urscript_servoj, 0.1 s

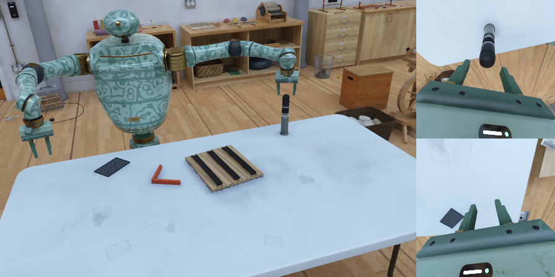R joints 108 25 -112 54 -103 98 -30, 632 -257 241, 1 -2 -100, 42 -91 2, 41. L joints 86 112 -87 60 -132 111 -102, 84 799 238, -25 7 -97, -25 -97 -1, 68. Torso joints 320. Base. Camera 1844 425 893, -89 -2 -46, 0 100 -5
servoj([1.8852, 0.4435, -1.9506, 0.9370, -1.8015, 1.7161, -0.5221]) # right
rq_move(160) # right
servoj([1.5012, 1.9520, -1.5208, 1.0545, -2.3069, 1.9450, -1.7755]) # left
rq_move(97) # left
set_torso([0.320])
set_base([0.000, 0.000, 0.0000])

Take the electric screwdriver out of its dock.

servoj([1.8815, 0.4417, -1.9505, 0.9332, -1.8013, 1.7144, -0.5230]) # right
servoj([1.6279, 1.9386, -1.6744, 1.0512, -2.2901, 1.8715, -1.7224]) # left
set_torso([0.321])
set_base([0.000, 0.000, -0.0001])
